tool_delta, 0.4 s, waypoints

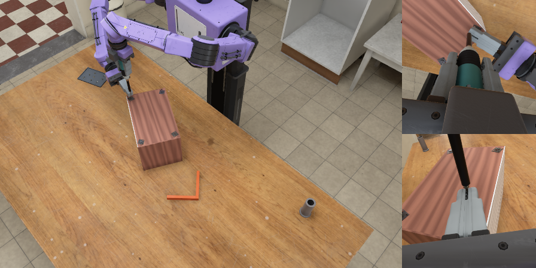R -310 1129 1040, 57 27 -78, -81 0 -59, 2. L -304 985 1030, 0 100 0, -79 0 62, 31. Base. Camera 2122, 0 81 59, 100 0 0

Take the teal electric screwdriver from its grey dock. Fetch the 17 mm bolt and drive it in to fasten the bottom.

R500500500500500500498 L500501502500500533469 B500500500
